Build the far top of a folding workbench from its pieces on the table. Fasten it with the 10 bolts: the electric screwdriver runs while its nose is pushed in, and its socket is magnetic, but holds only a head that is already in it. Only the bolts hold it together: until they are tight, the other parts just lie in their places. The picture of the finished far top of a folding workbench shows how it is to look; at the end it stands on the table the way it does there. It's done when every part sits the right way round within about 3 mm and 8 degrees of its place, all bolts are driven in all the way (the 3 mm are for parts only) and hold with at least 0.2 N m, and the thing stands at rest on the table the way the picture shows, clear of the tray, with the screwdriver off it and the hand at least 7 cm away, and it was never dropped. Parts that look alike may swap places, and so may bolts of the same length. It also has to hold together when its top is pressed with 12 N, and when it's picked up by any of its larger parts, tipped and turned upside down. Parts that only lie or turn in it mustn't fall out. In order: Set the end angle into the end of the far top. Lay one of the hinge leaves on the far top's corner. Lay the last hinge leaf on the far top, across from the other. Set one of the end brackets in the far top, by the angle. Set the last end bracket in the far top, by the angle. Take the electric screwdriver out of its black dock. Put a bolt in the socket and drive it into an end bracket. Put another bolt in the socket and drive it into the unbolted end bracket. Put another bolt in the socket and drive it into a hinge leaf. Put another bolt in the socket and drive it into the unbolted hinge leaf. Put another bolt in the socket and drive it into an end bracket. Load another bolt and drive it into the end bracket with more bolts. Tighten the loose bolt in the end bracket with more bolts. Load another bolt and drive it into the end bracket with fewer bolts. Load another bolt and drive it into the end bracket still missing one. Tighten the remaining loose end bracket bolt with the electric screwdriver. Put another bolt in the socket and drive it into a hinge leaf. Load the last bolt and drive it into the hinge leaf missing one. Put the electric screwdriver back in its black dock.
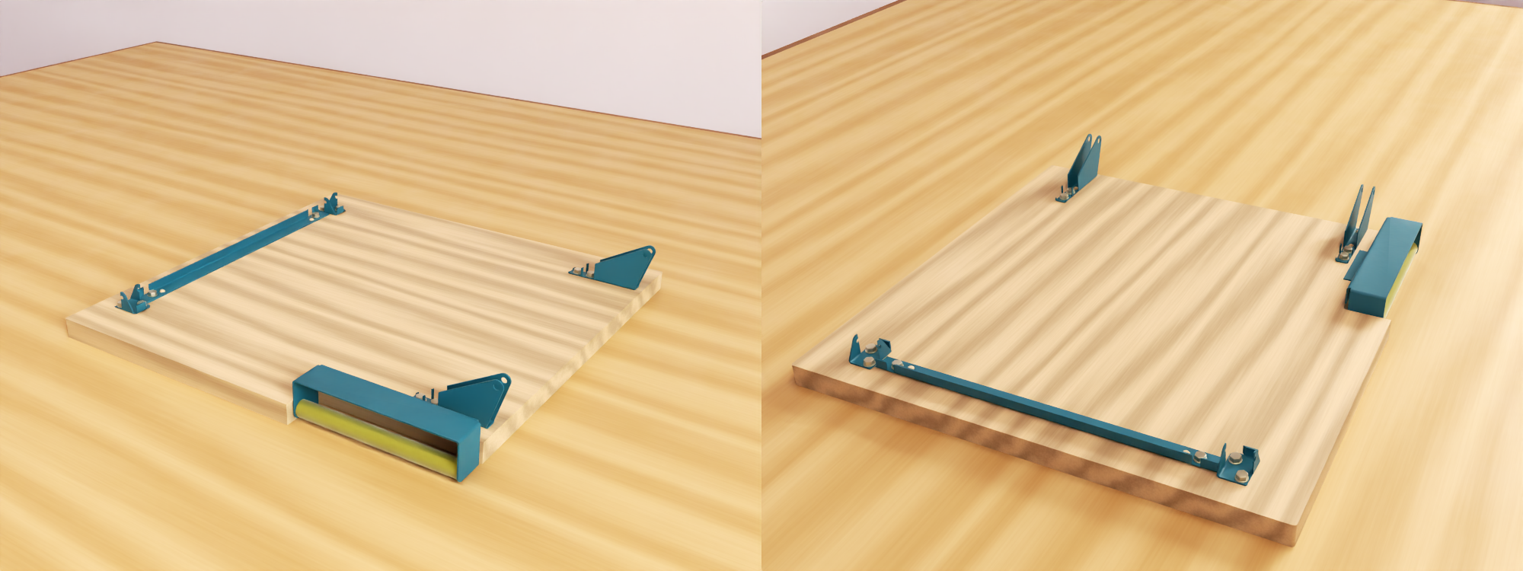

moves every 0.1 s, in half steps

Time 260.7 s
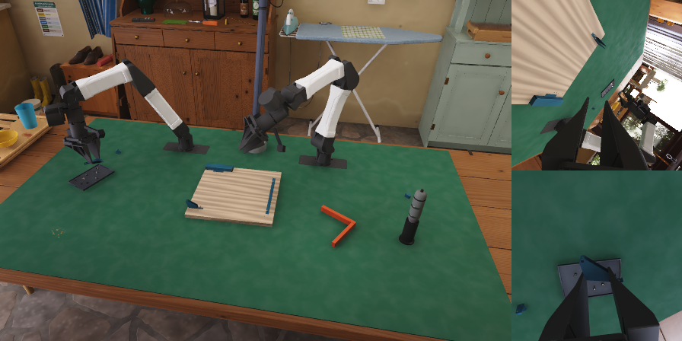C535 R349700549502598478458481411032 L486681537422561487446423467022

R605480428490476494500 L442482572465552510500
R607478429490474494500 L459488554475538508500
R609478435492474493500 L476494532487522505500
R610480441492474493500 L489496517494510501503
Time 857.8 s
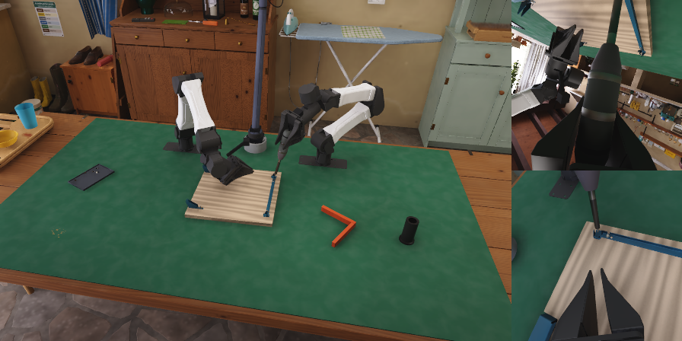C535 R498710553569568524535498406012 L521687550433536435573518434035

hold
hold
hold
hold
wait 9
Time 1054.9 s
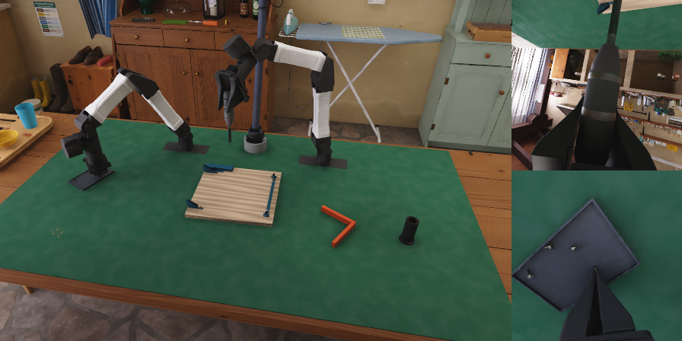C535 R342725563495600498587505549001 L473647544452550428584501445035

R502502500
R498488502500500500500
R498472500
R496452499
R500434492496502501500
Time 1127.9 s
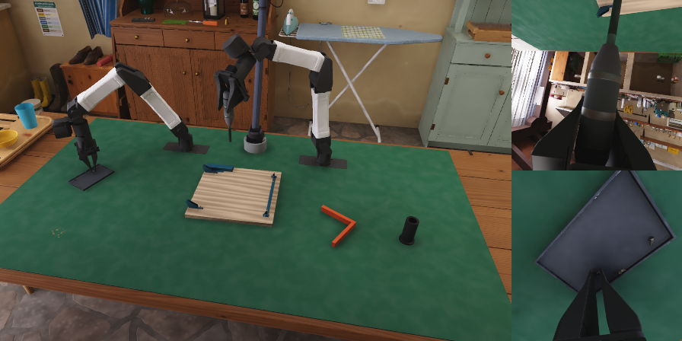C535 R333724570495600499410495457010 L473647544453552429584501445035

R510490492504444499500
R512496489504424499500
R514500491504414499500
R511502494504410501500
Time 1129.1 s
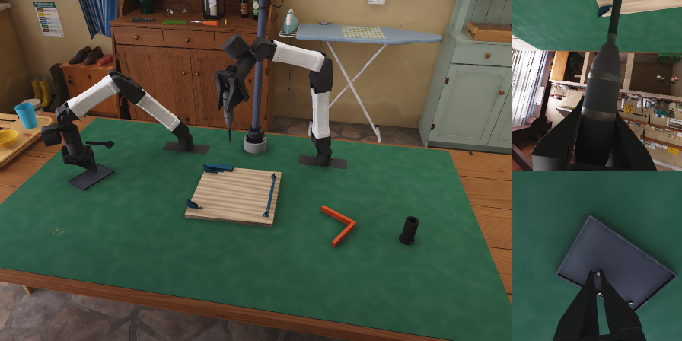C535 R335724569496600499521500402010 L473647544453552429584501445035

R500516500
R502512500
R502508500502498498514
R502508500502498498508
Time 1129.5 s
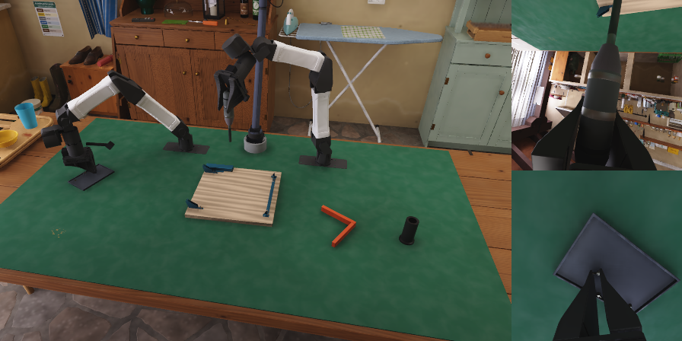C535 R335725569496600499524500403018 L473647544453552429584501445035

R502506500
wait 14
R502504500500500500500
R500494500
R502484500500504500500
R504476501500516500500
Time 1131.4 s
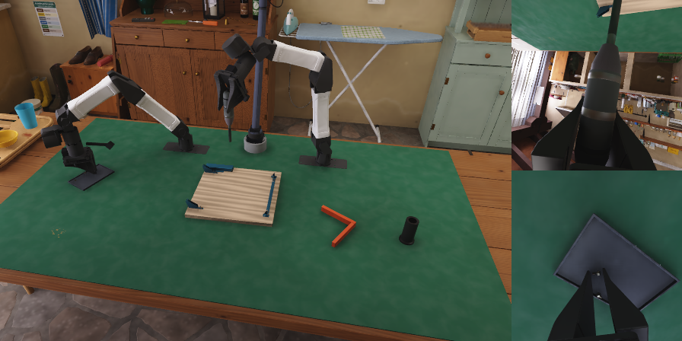C535 R335724569496600499524500403018 L473647544453552429584501445035

R505474503500532502503
R502476502497554503500
R502480500497574503494
R504486501496586501500
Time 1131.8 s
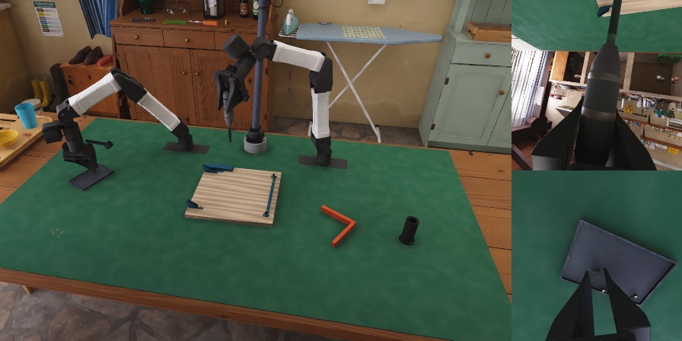C535 R336721569495600499496499400015 L473647544453552429584501445035

R504490499496590501500
R502492502496592501500
R498492500494592501500
R495492503494592499500
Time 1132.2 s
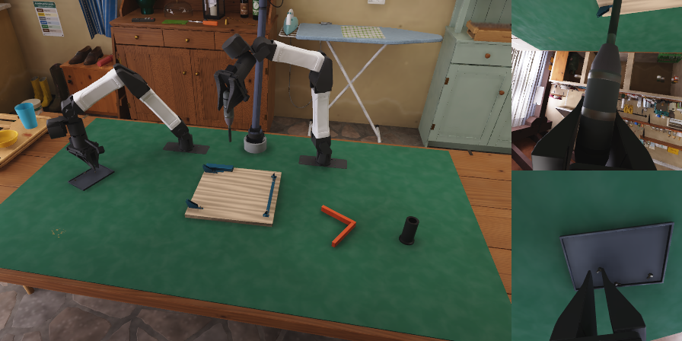C535 R336720569495600499445497417015 L473647544453552429584501445035

R491492504494590499497
R489492506494590499500
R490492508494584499500
R490494510496568501500
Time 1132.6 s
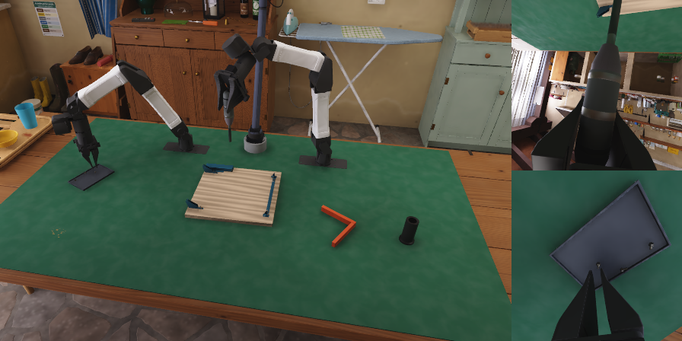C535 R335719570495600498410495456012 L473647544453552429584501445035

R492496510498548500500
R495496505498528500500
hold
hold
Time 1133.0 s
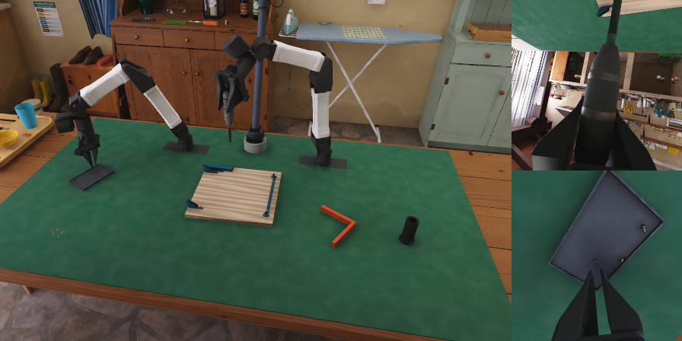C535 R334718571495600498403495476012 L473647544453552429584501445035

hold
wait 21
R498498502
R498506502
R501516504500500500500
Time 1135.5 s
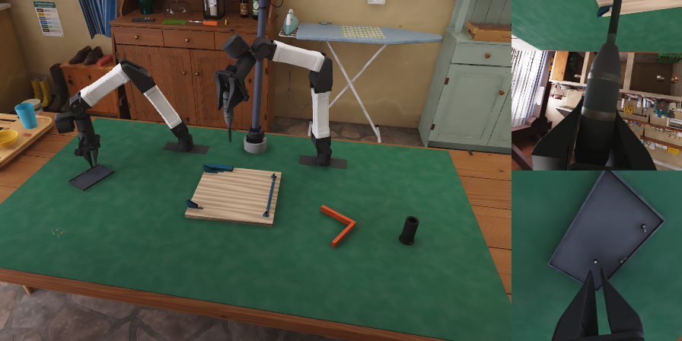C535 R334719571495600499403495476012 L473647544453552429584501445035

R501524504502500500500
R499528506
R499530506
R501528504
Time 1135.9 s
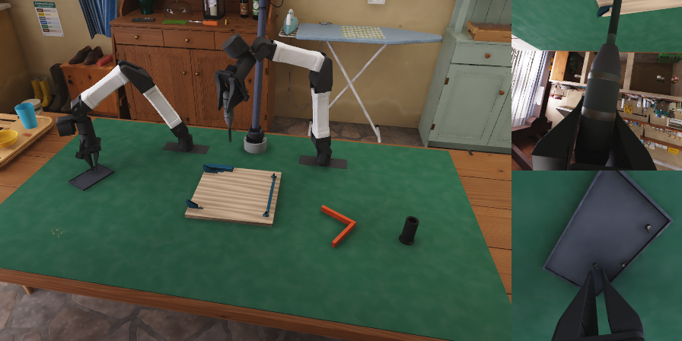C535 R334723571495600499403495476012 L473647544453552429584501445035

R501522504
R501516504
hold
R501510504502500500488
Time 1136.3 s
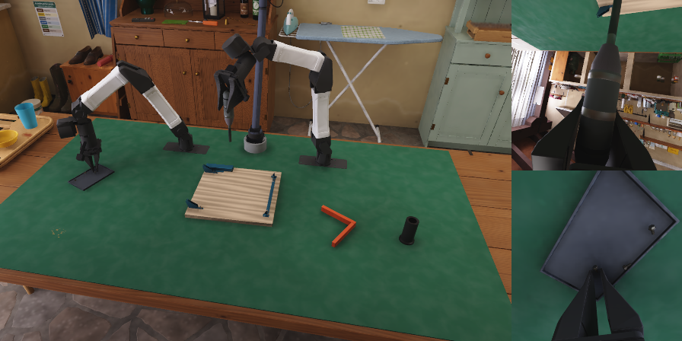C535 R334724571495600499403495476012 L473647544453552429584501445035

hold
R503510505502500498500
hold
hold
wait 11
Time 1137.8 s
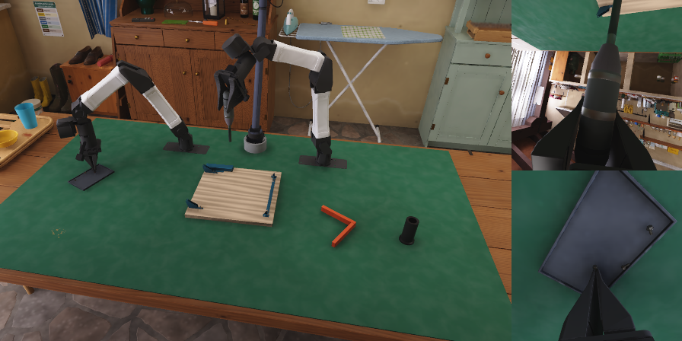C535 R334724571495600499403494476001 L473647544453552429584501445035

hold
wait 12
R503502503
R500486502500500500500
R500468498
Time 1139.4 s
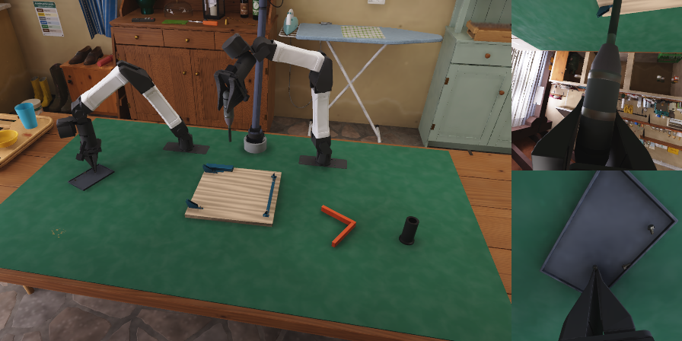C535 R334724571495600499403495476001 L473647544453552429584501445035

R499450494498498502500
R500432492497498503500
R505422487497496503500
R522428471494488499500
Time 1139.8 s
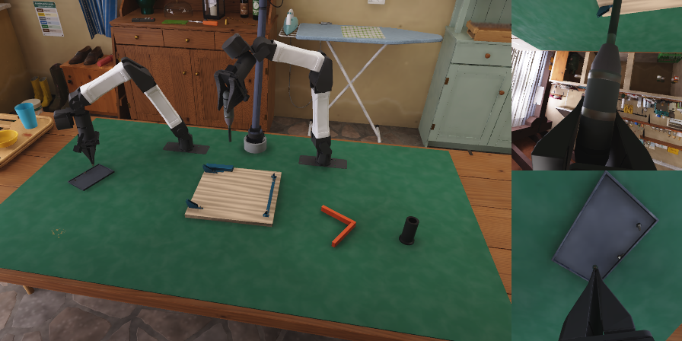C535 R335713570495600498403495475001 L473647544453552429584501445035

R547446451491480496500
R569464432486472493500
R579474419484468491500
R586478416481466490500
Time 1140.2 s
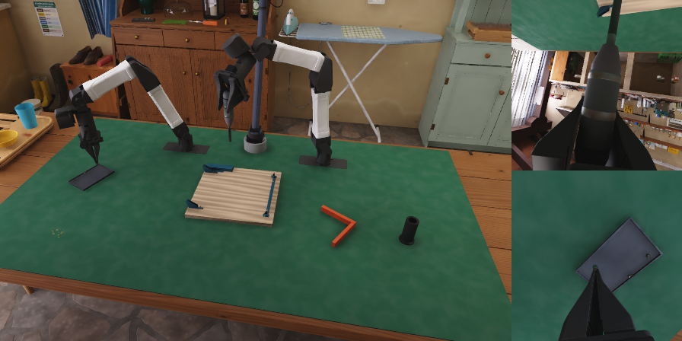C535 R346707558501599490408496460001 L473647544453552429584501445035

R595482420481464488500
R603484426482464485500
R608484433482464485500
R611484437482462485500
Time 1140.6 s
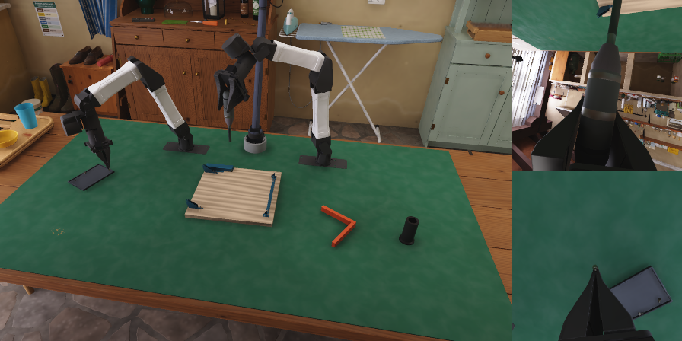C535 R363705545512597480419498442001 L473647544453552429584501445035

R614484442484462485500
R616482448484462483500
R619482453484462483500
R622482461484462481500
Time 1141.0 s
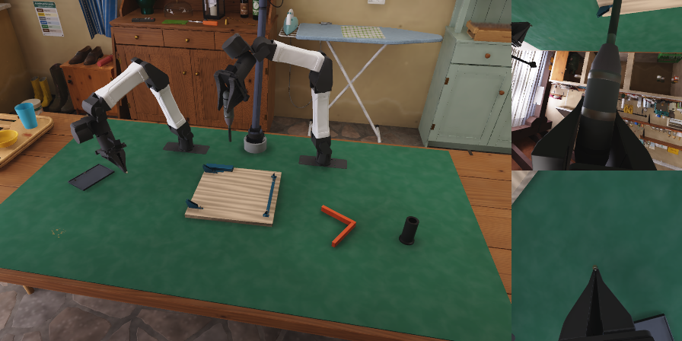C535 R383702536526593475434499425001 L473647544453552429584501445035

R624482469486462481500
R624480475486464481500
R625480481487462480500
R627478489487462478500
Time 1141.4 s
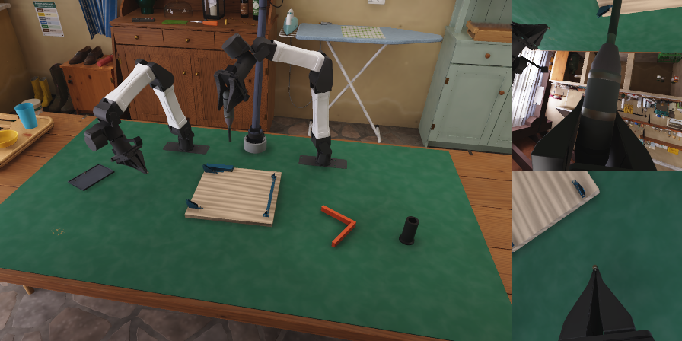C535 R404699532543587476452500413001 L473647544453552429584501445035

R628478496489462476500
R628478505489462476500
R627480511491462475500
R627480517491462475500
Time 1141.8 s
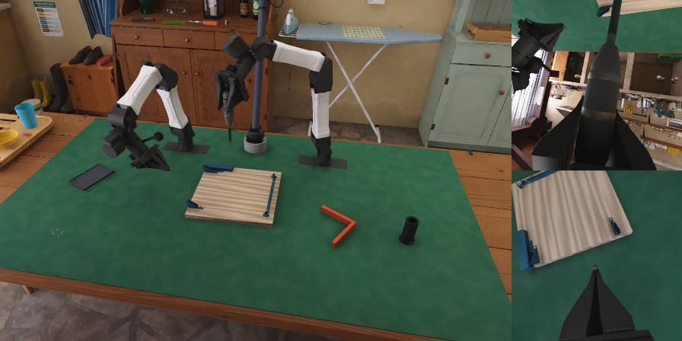C535 R426696532559578482472499404001 L473647544453552429584501445035

R626480526492462473500
R624480534494464473500
R624480540496464472500
R621478547497464470500
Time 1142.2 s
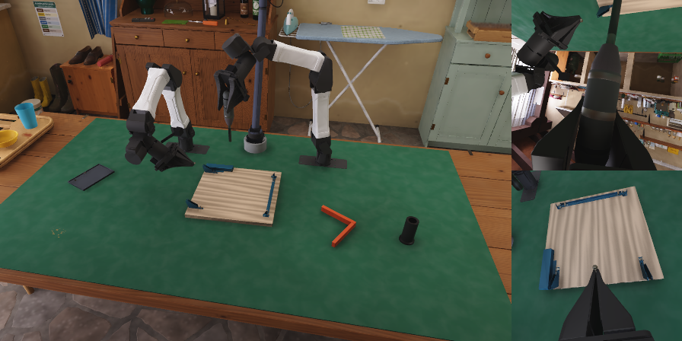C535 R447693537574567494493499400001 L473647544453552429584501445035

R616476554497462470500
R608476562497464470500
R603478568499464469500
R593482568502468473500
